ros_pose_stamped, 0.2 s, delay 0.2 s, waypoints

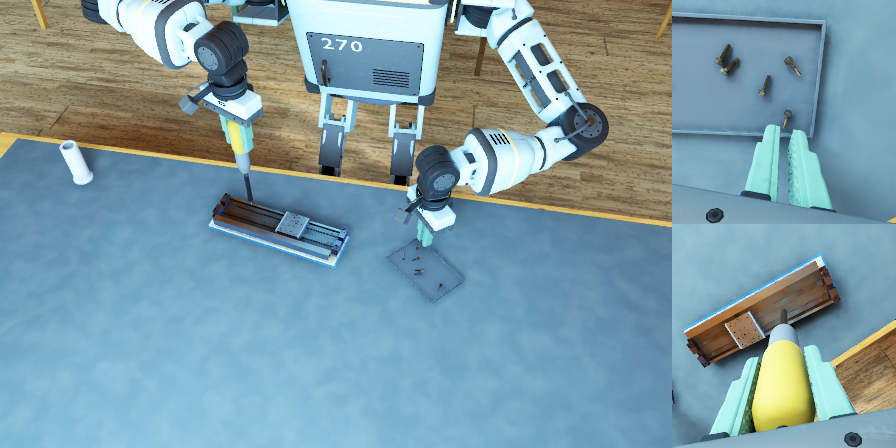R 434 -197 259, -1 1 -100, -43 -90 0, 34. L 429 192 35, 0 -1 -100, -80 -61 0, 9. Base. Camera 1236 161 1013, -63 -13 -76, -19 98 -1
right_pose: {position: {x: 0.4345, y: -0.1970, z: 0.2585}, orientation: {x: -0.975, y: 0.221, z: 0.004, w: 0.003}}
right_gripper: {position: 0.0343}
left_pose: {position: {x: 0.4291, y: 0.1924, z: 0.0350}, orientation: {x: 0.896, y: -0.444, z: 0.002, w: 0.002}}
left_gripper: {position: 0.0092}
base: {forward: 0.0000, left: 0.0000, turn_left: 0.000}

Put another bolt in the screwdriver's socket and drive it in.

right_pose: {position: {x: 0.4299, y: -0.2377, z: 0.2468}, orientation: {x: -0.975, y: 0.222, z: 0.001, w: 0.002}}
right_gripper: {position: 0.0004}
left_pose: {position: {x: 0.4294, y: 0.1917, z: 0.0293}, orientation: {x: 0.896, y: -0.444, z: -0.001, w: 0.002}}
left_gripper: {position: 0.0096}
base: {forward: 0.0000, left: 0.0001, turn_left: 0.000}
